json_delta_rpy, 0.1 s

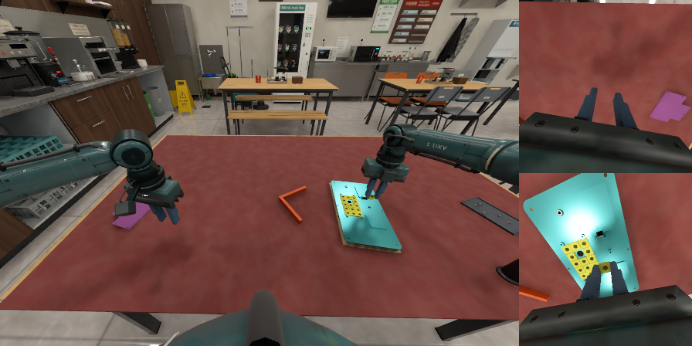R 547 -378 88, -12 2 -99, -25 -97 1, 18. L 401 250 134, 0 -1 -100, 21 98 -1, 30. Base. Camera 115 2 510, 79 2 -61, 2 -100 0

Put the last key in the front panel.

{"right": {"position": {"x": 6.1, "y": 11.7, "z": -6.2}, "rotation": {"roll": 0.2, "pitch": 0.3, "yaw": 1.7}, "grip": 0.11}}
